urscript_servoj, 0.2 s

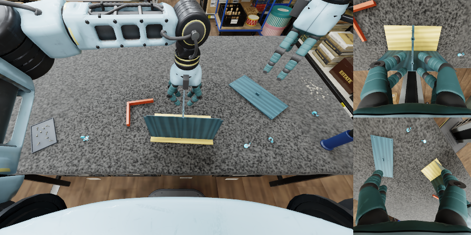R joints 111 60 -84 98 -76 111 87, 453 -294 1100, 0 0 -100, -70 71 0, 112, tips 19 -66 131, 19 66 131, -19 66 131, -19 -66 131. L joints 106 13 -96 93 -74 87 -13, 420 -25 981, -1 1 -100, -5 -100 -1, 22, tips 19 19 131, 19 -19 131, -19 -19 131, -19 19 131. Torso joints 654. Base. Head 0 58. Camera 123 -2 1340, 53 0 -85, 0 -100 0
servoj([1.9339, 1.0408, -1.4713, 1.7088, -1.3210, 1.9440, 1.5134]) # right
rq_move(0) # right
set_thumb([0.019, -0.066, 0.131]) # right
set_index([0.019, 0.066, 0.131]) # right
set_middle([-0.019, 0.066, 0.131]) # right
set_ring([-0.019, -0.066, 0.131]) # right
servoj([1.8501, 0.2198, -1.6839, 1.6251, -1.2998, 1.5122, -0.2350]) # left
rq_move(206) # left
set_thumb([0.019, 0.019, 0.131]) # left
set_index([0.019, -0.019, 0.131]) # left
set_middle([-0.019, -0.019, 0.131]) # left
set_ring([-0.019, 0.019, 0.131]) # left
set_torso([0.654])
set_base([0.000, 0.000, 0.0000])
set_head([0.0011, 1.0132])

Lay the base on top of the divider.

servoj([1.8529, 0.2176, -1.6838, 1.6179, -1.2911, 1.5160, -0.2012]) # left
set_index([0.019, -0.018, 0.131]) # left
set_ring([-0.019, 0.018, 0.131]) # left
